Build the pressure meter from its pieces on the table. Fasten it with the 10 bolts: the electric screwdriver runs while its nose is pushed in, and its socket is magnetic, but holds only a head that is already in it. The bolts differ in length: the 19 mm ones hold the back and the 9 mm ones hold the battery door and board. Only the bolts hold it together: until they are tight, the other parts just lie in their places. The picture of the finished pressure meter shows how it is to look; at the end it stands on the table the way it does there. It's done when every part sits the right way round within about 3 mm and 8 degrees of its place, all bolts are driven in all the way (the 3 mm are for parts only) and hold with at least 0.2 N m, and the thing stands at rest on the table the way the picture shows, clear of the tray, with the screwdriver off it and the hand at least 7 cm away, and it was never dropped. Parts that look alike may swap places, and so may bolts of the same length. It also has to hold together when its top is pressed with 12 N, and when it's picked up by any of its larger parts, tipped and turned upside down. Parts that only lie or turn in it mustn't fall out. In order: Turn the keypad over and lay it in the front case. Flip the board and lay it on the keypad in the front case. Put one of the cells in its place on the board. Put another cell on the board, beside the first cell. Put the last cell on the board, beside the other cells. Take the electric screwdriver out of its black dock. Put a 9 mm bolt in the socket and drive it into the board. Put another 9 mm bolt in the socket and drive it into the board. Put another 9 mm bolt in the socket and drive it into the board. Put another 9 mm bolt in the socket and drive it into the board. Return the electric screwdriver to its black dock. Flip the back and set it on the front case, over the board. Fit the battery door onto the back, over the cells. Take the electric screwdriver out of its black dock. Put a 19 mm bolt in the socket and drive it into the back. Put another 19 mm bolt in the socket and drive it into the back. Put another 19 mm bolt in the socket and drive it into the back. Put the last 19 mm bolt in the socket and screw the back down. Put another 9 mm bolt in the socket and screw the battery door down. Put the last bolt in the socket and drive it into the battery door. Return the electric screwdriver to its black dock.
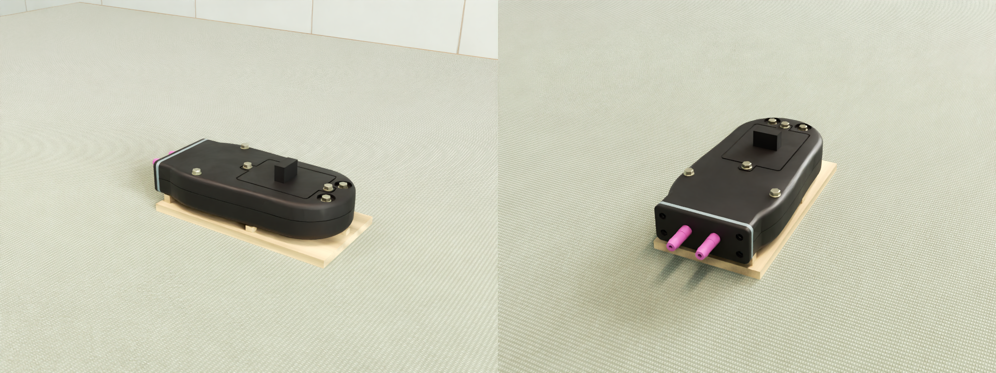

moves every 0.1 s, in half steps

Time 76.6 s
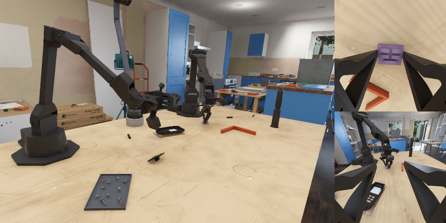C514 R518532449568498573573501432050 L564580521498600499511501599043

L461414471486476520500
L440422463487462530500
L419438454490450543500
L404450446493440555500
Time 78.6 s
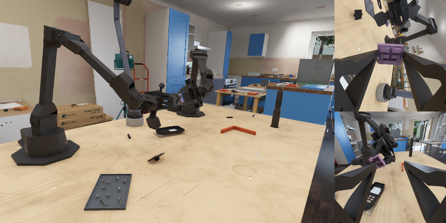C514 R518532449568498573573501432050 L522538471425518436466407513043

L526450424521462572500
L526456436518468562500
L523464450511474549500
L516470464505482533500
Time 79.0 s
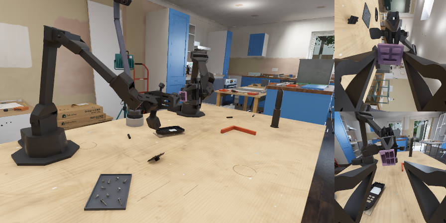C514 R518532449568498573573501432050 L526534462433503425496400499043

hold
L503478489
L502474496
L500470500494500503500
hold
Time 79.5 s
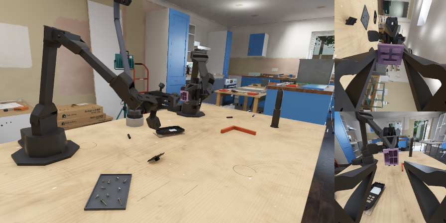C514 R518532449568498573573501432050 L527533461436501424501400497043

hold
hold
hold
hold
hold
hold
hold
hold
hold
hold
hold
hold
hold
hold
hold
L499470501
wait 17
R501478501
R507484505
R515488511
R523488517
R531488523503502495500
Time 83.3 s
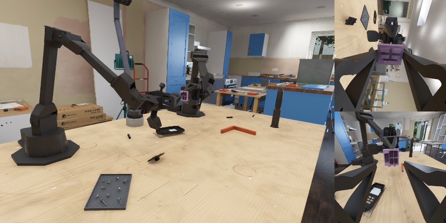C514 R519532450568497574574501432050 L527533461435501424501400498043

R535486530
R536486532
R534486532
R528486526
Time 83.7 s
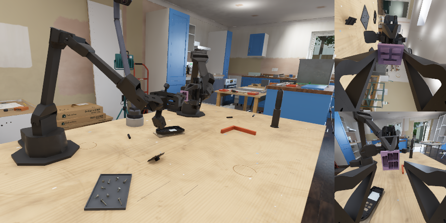C514 R524532455568496573573501432050 L527533461435501424501400498043

R521484521
R515480514502502493500
R507474507
R503470503
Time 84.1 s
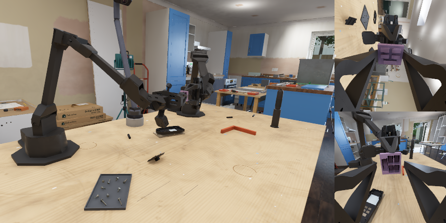C514 R526532457568496573573501432050 L527533461435501424501400498043

R501472501502500493500
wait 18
R500474500
hold
hold
R501476501500500494500
R507482502
R511486506502500496500
R515486508
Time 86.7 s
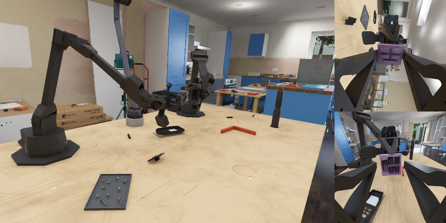C514 R526531458568495573573501432050 L527533461435501424501400498043

R514488509
hold
R508482503
R503474500500502494500
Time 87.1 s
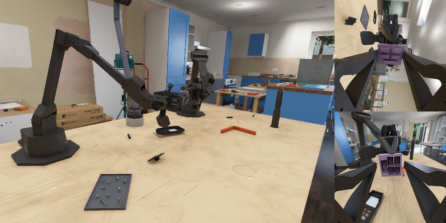C514 R527532459568495573573501432050 L527533461435501424501400498043

R500470500500500494493
hold
R499470501500500492493
hold
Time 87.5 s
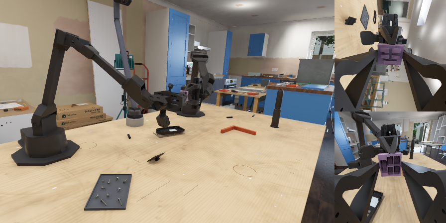C514 R527532459568496573573501432039 L527533461435501424501400498043

R499468501500500492493
hold
R499468501502500493493
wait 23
R499470501
hold
hold
hold
hold
hold
hold
hold
hold
hold
hold
hold
hold
hold
hold
hold
hold
hold
hold
hold
L500472500494500503514
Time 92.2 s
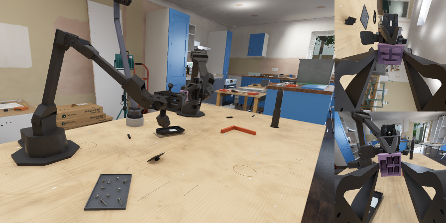C514 R527532458568496573573501432037 L527533461435501424501400498043

L500472500494500503511
R499470501
hold
L507470510
L518464524493500501500
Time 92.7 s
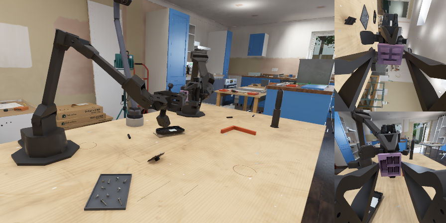C514 R527532458568496573573501432037 L527533461435501424501400498054

L533464540492500500500
L544460555
R493466498 L546458561
R485462492500500492500 L545462559
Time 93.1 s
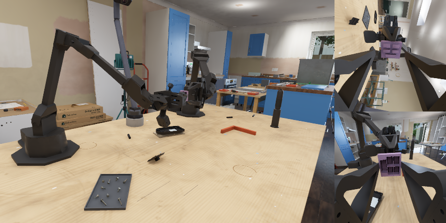C514 R527532458568496573573501432037 L532533467435501424501400498054

R478458487 L542468541493500498503
R473458481 L542476508494500500500
R477464489499496490500 L542480481496500501497
R484478506497490494500 L543482464494500503500
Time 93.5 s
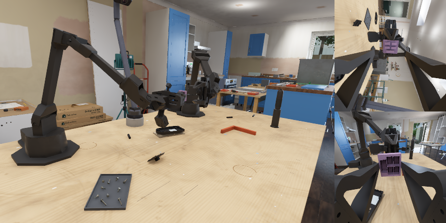C514 R525532457568496573573501432037 L539532470435501424501400498057

R484488533493480495500 L537486464
R480494558488470495500 L524482479
R470500583480458496500 L510478491494500500500
R459510601473446497500 L504478496
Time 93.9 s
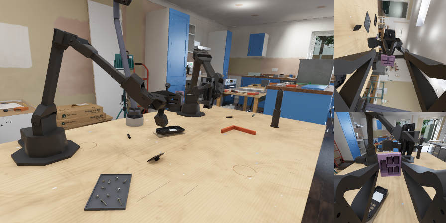C514 R522533463558500581581497442037 L543532466435500424502400498052

R447518606466440498500 L503478497
R442524603462438499500
R438532593458438498500
R439536579455440497500
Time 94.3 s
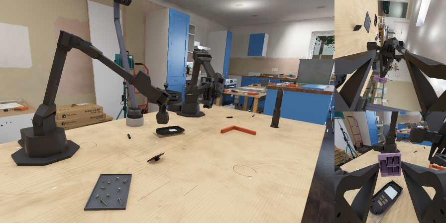C514 R513538478530518594595490472037 L543532466435500424502400498052

R440540565451444499500
R445546552448448498500
R451552538444450497500
R459558526438452497500
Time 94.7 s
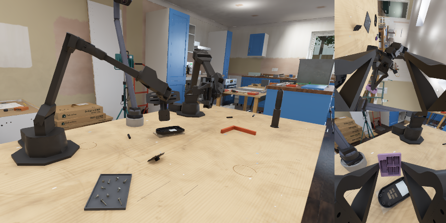C514 R504547487502544590599488503037 L543532466435500424502400498052

R468564512431454495500
R479568500424458493500
R492568488420462488500
R508562476416466484500
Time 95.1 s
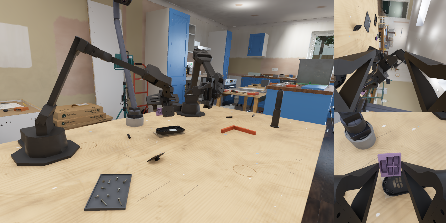C514 R499560488485575564595494529037 L543532466435500424502400498052

R524550470416472478500
R539538465418478474500
R547526466427484472500
R547520471439490471500
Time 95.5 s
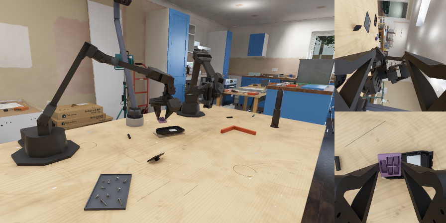C514 R502568483486595528591501542037 L543532466435500424502400498052

R542516481456494475500
R532516490473496481500
R523514496485498486500
R511516498493500493500
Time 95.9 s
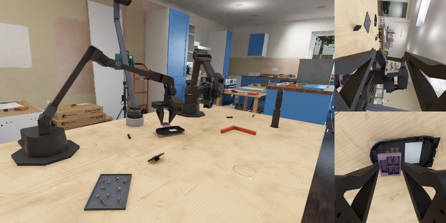C514 R507573479496600503589502545037 L543532466435500424502400498052

R504510499496500496500
R500506500499500499500
hold
hold
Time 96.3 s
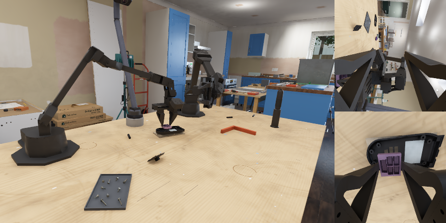C514 R508575479497600502589502545037 L543532466435500424502400498052

hold
hold
hold
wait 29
R505492506496498501500
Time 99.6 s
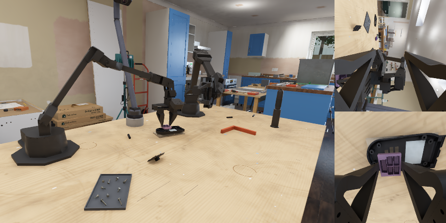C514 R507576479496600502589503545037 L543532466435500424502400499052

R507492510491498505500
R508496515485498511500
R508498517481498514500
R503504516479498516500
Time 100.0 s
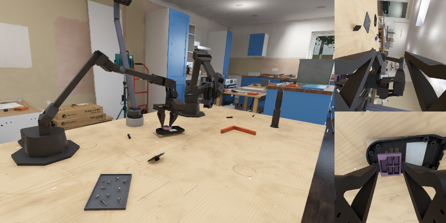C514 R508577480490599495589511545037 L543532466435500424502400499052

R502506514479498513500
R501506510485498508500
R502504509
R501504504496500501500
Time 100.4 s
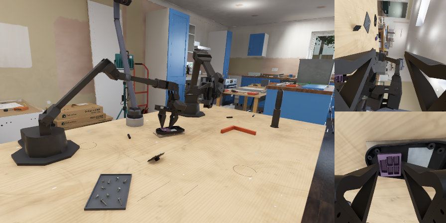C514 R507580481483597485587522545037 L543532466435500424502400499052

R501502501
R501500501
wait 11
R503488503502500496500
R504476504503500495500
R507466507505500493500
R508458509505500490500
R507456510506500489500
R508456512
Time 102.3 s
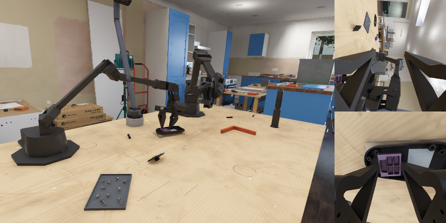C514 R507581481483597485587522544037 L543532466435500424502400499052

R506454513
hold
R507456507509500492500
R507458505510502493500
R507458502514502495500
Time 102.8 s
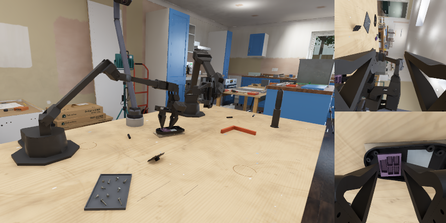C514 R507581482483598486587522544037 L543532466435500424502400499052

R507458502516502497500
R508458500516500497500
R508460500513500496500
R508472500509504498500
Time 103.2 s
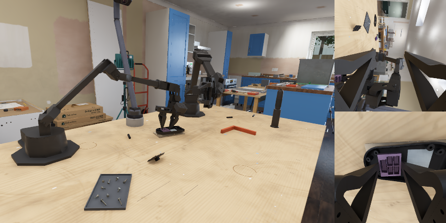C514 R507581481480598491587521545037 L543532466435500424502400499052

R507486502504508499500
R507492502503500497500
R508494503501492499500
R508494503501496499500
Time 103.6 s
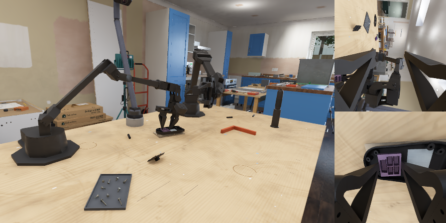C514 R507581481480598492586522546037 L543532466435500424502400499052

R510494502501506499500
R508494503500508497500
R508492503502502496500
R507482502505498490500
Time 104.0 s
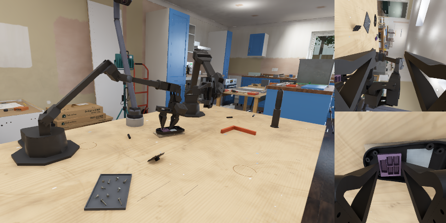C514 R507581482479598492587522544037 L543532466435500424502400499052

R507472502508496482500
R506466500511498477500
R504464502511500474500
R504464502513502475500
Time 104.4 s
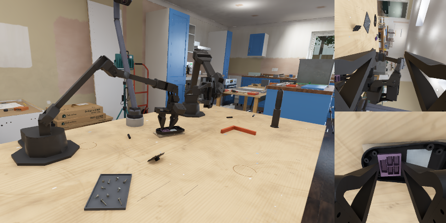C514 R507582481487599496588514545037 L543532466435500424502400499052

R504464502511502477500
R504466502511502477500
R504466502511502477500
R504464502510504481500
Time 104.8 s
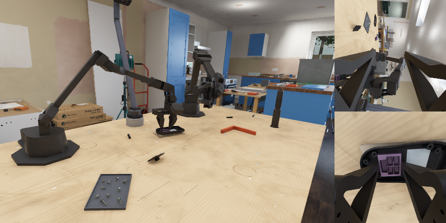C514 R507582481495600500589504545037 L543532466435500424502400499052

R506466500
R507478499503500492500
R510492496500496494500
R506500495500498497500
